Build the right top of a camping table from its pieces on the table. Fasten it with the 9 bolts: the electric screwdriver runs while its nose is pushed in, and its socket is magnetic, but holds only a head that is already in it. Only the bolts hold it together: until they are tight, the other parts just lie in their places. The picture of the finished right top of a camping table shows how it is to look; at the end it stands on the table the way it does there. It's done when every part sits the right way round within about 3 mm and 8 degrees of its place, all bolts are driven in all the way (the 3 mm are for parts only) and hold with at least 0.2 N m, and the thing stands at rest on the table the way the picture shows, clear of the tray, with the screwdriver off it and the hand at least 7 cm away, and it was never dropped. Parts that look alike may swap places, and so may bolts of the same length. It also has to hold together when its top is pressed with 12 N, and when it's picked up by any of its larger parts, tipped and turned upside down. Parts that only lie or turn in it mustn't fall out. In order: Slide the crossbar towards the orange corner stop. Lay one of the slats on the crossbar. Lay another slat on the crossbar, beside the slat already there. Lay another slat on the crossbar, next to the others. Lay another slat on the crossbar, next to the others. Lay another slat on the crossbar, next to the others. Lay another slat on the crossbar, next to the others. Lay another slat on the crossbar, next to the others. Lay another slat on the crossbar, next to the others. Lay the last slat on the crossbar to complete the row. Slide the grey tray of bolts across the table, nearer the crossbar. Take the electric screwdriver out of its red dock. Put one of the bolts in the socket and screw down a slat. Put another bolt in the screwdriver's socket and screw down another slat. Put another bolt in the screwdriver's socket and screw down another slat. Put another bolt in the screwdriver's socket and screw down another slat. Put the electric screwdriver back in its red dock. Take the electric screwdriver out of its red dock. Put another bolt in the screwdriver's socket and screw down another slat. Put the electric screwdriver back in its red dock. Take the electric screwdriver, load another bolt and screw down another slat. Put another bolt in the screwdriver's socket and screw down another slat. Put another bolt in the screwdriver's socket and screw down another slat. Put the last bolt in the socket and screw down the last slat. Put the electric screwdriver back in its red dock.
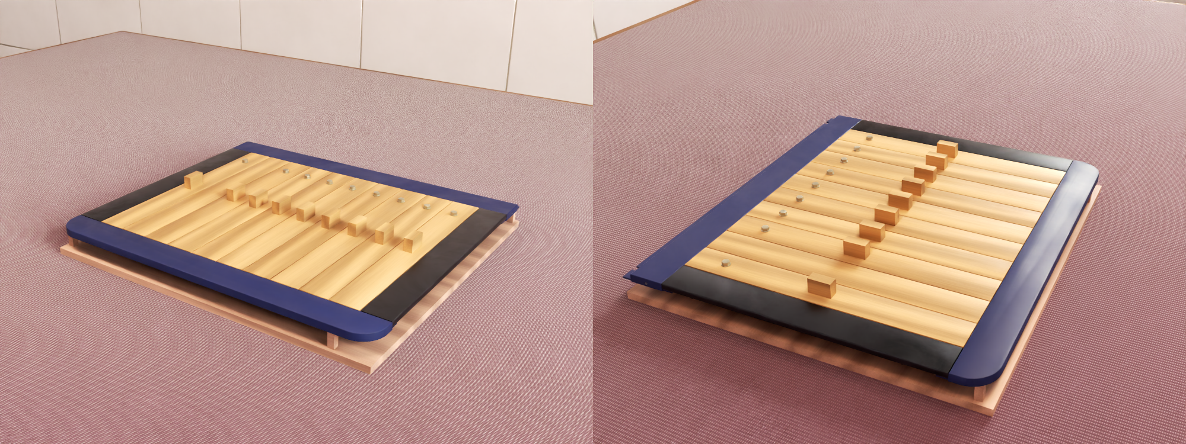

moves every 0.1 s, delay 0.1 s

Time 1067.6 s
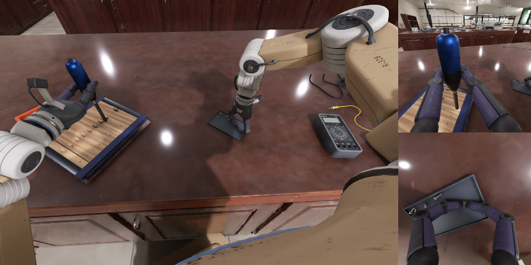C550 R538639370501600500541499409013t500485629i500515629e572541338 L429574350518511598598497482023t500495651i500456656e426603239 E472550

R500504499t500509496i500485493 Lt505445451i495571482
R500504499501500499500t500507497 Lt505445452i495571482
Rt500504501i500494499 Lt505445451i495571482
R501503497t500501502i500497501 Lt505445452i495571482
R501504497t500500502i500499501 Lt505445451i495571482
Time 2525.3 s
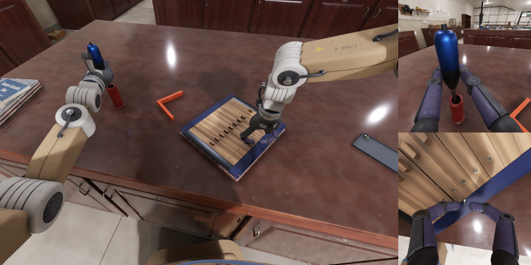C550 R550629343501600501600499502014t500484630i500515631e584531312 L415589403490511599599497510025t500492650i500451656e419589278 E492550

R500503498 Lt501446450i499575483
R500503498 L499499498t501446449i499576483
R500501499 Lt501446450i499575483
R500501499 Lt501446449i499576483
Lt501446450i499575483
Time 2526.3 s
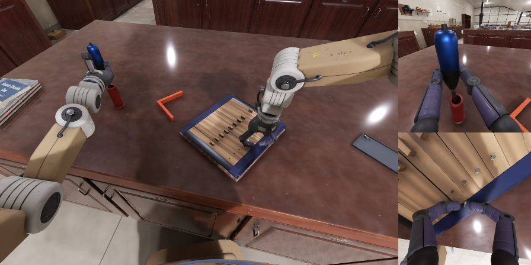C550 R549633343500600501600500503014t500484630i500515630e584533313 L415589403490511599599497510025t500492650i500451656e418589279 E492550

R500499499 Lt501446450i499575483
Ri500500501 Lt501446449i499576483
Lt501446450i499575483
Lt501446449i499576483
R500499498 Lt501446450i499575483
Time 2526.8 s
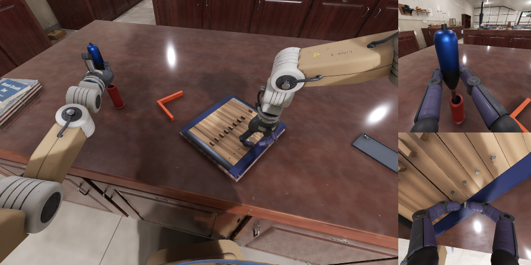C550 R549632343500600501600500503014t500484630i500515630e584534313 L415589404490511599599497510025t500492650i500451656e418589279 E492550

Lt501446449i499576483
Lt501446450i499575483
Rt500500501 Lt501446449i499576483
Ri500501501 Lt501446450i499575483
Lt501446449i499576483
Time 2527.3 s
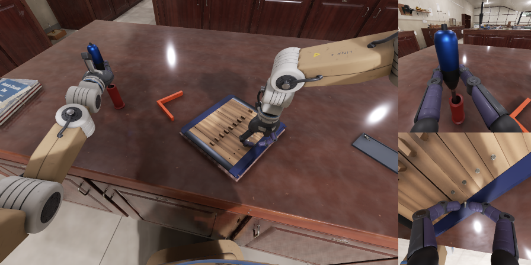C550 R549632343500600501600500503014t500485630i500515630e584533313 L415589403490511599599497510025t500492650i500451656e418589279 E492550

Lt501446450i499575483
R501499498 Lt501446449i499576483
Rt500501500i500499500 Lt501446450i499575483
Rt500503498i500496498 Lt501446449i499576483
R500500499t500505498i500493497 Lt501446450i499575483
R500500499t500504498i500493497 Lt501446449i499576483
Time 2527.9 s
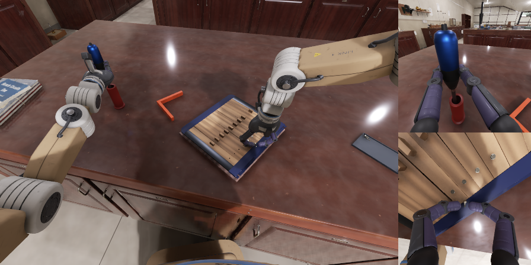C550 R549632343500600501600500503012t500486630i500514630e584533313 L415589403490511599599497510025t500492650i500451656e418589279 E492550

Ri500497499 Lt501446450i499575483
Rt500502499i500497499 Lt501446449i499576483
Rt500501500i500499500 Lt501446450i499575483
R500499499t500502500i500497500 Lt501446449i499576483
Rt500502500i500497500 Lt501446450i499575483
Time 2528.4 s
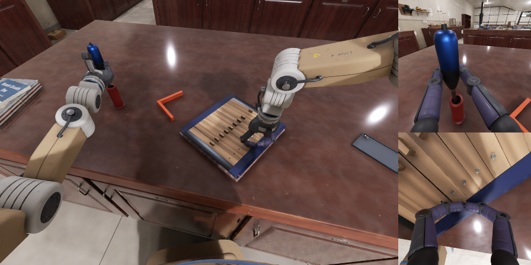C550 R549633343500600501600500503000t500490628i500507628e584534313 L415589403490511599599497510025t500492650i500451656e418589279 E492550

Rt500503500 Lt501446449i499576483
R500499498i500497499 Lt501446450i499575483
Rt500503499i500496498 Lt501446449i499576483
Lt501446450i499575483
Ri500495498 Lt501446449i499576483
R500500499 Lt501446450i499575483
Rt500503499 Lt501446449i499576483
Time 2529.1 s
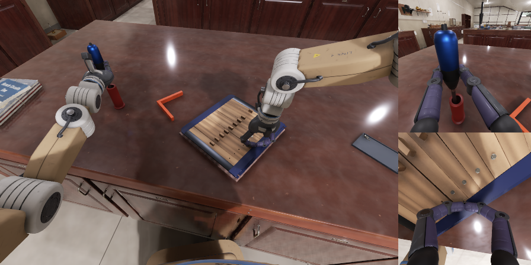C550 R549633343500600501600500503000t500492628i500506629e584534313 L415590403490511599599497510025t500492650i500451656e418589279 E492550

Lt501446450i499575483
Rt500503499 Lt501448450i499571482
Lt501449453i499566485
Lt501448451i499568483
Lt501448452i499569482
